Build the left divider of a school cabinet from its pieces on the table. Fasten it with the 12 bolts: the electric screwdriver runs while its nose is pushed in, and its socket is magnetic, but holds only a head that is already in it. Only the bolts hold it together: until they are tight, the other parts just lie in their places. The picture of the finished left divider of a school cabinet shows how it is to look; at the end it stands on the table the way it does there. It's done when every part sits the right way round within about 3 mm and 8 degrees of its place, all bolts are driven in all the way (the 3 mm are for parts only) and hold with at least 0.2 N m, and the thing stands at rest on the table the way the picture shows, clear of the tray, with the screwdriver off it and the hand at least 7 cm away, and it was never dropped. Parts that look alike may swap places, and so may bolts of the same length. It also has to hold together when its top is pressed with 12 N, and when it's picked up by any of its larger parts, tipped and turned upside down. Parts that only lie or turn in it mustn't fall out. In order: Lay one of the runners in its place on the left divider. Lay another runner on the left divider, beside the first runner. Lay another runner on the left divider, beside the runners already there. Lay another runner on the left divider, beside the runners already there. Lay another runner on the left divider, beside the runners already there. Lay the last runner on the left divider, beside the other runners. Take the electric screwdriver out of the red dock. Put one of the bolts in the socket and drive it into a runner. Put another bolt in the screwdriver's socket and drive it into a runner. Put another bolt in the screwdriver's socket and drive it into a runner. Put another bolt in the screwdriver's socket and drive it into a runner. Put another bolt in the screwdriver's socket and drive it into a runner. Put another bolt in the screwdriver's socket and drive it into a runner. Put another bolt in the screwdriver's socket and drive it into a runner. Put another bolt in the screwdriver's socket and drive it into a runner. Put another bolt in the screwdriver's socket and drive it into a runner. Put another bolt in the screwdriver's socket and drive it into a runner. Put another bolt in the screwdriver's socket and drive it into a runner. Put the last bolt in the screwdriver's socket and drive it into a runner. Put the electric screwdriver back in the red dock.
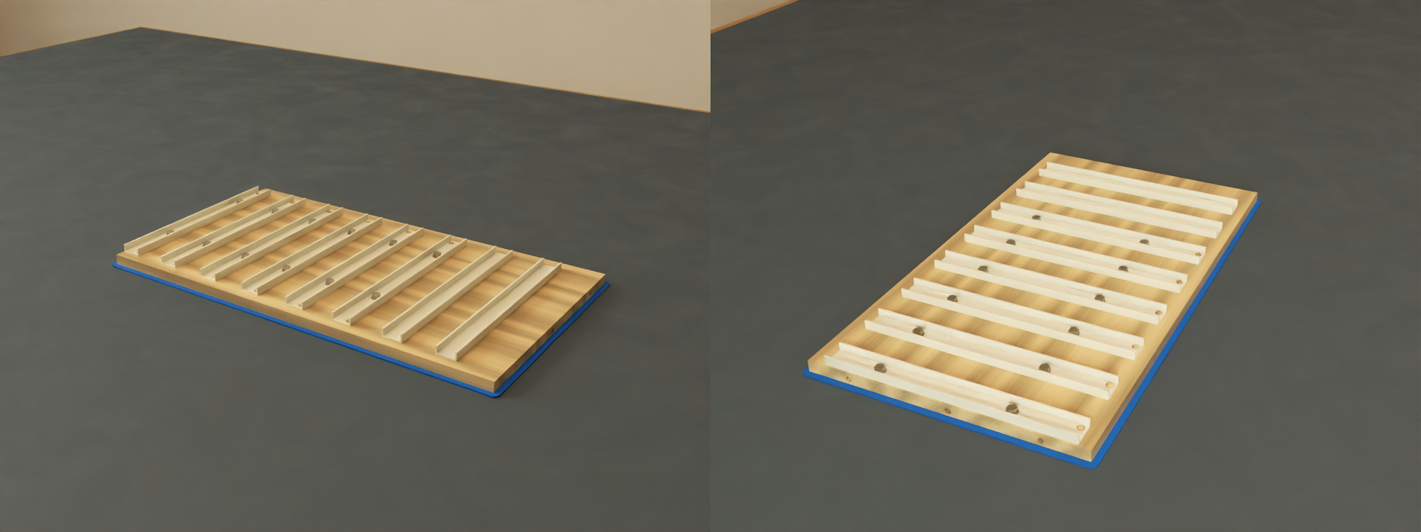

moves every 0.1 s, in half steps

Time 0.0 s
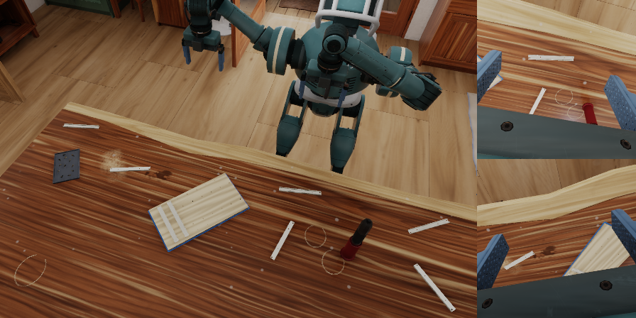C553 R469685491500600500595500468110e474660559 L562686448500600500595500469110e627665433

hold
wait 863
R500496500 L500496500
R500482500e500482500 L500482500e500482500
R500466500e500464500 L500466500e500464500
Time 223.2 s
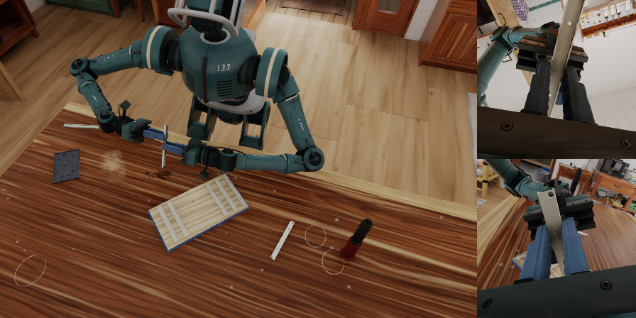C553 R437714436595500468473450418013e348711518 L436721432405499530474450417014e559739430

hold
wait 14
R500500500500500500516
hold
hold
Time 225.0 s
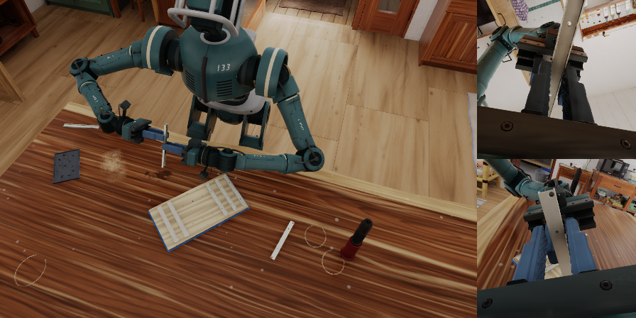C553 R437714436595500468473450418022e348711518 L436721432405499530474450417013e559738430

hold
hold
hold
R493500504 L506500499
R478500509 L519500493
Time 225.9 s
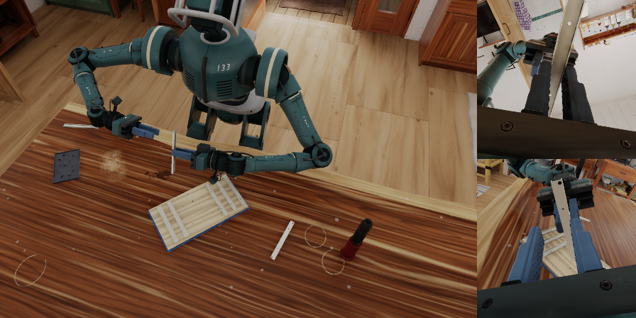C553 R426716441594512468478450416029e346703527 L444725427405508530470449419013e567735431

R443534534525498570500 L537558458475504443500
R440536533528500580500 L539562458470504432500
R435538536529500584500 L541564457467504427500
R429538536530500586500 L543564458466506425500
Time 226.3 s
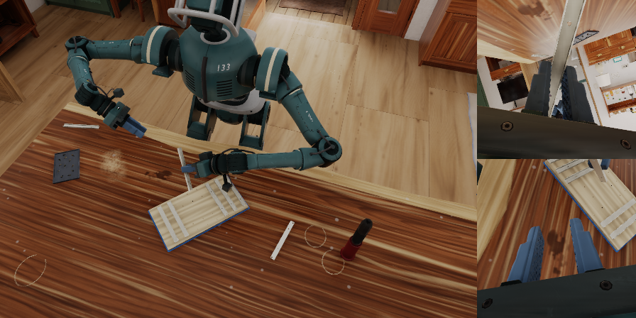C553 R415723447576560475502460408029e345695530 L452736419418550526448452429013e568717421

R427536537532504585500e495490455 L543560458466506425500
R428530539533514582500 L544556455468508424500e433454458
R431524540532524576503 L546554454471510425500
R434522538527538558500 L544556459474508428500
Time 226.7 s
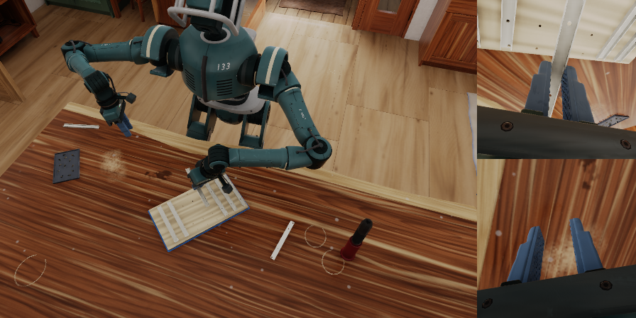C553 R398730456517598492508491401032e345694519 L462751408467594510421478443013e555707412

R441520535521550536500 L535550468479508441500
R445522533511564517500 L524544481486506460500
R448522534505574504500 L513540491493504477500
R447520536500582500500 L504534495
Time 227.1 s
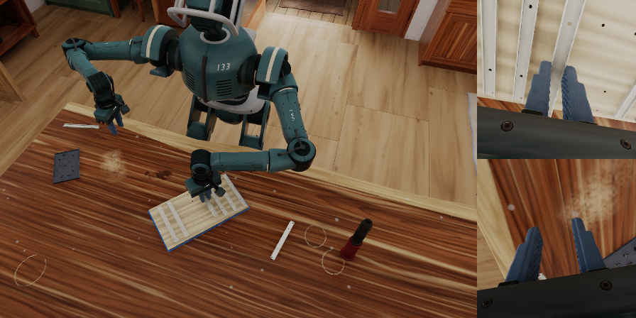C553 R385735463499600499463499407032e345693526 L468761403499600500415499448013e544705409

R446520535500588500500 L502526499
R448520534500590500500
R449522533500588500500 L498504501500500500500
R451522536500588500500e518488558 L498500501
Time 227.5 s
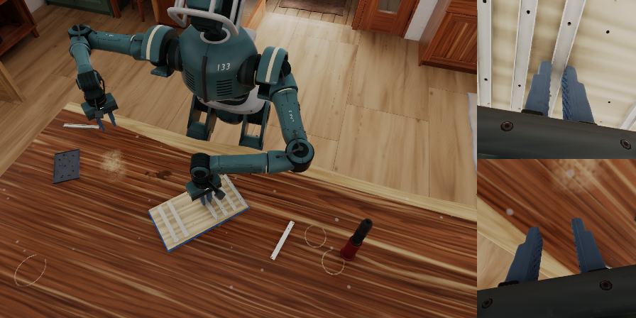C553 R373739470499600499413499451032e348689542 L468764402500600500415500448013e543707409

R451520536500590500500
R450518534500590500500
R449518533500588500500e520486544
R449518533500588500500 Le500492500
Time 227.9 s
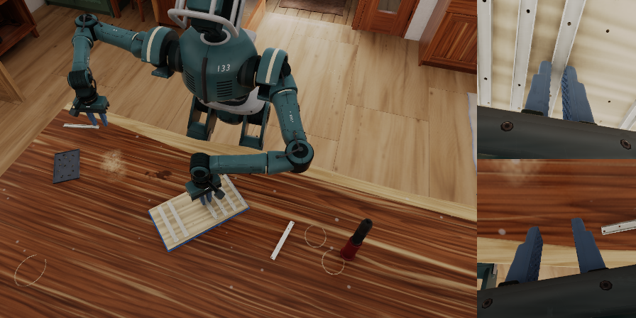C553 R361744478499600500401499517032e352686553 L468764402500600500415500448013e543707409

R448518531500588500500e517490534
R448518531501588502500
R449520533501588502500
R451520536500588500500
